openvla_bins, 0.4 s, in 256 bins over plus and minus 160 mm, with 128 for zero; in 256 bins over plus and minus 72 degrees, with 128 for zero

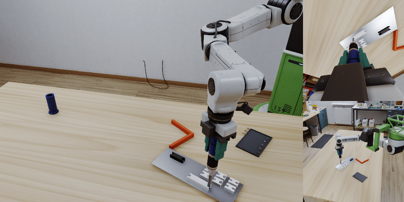R 188 150 787, 1 85 53, -50 -45 74, 33. Base. Camera 721, 0 -85 -53

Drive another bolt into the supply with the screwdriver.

128 128 129 128 128 128 40 128 128 128
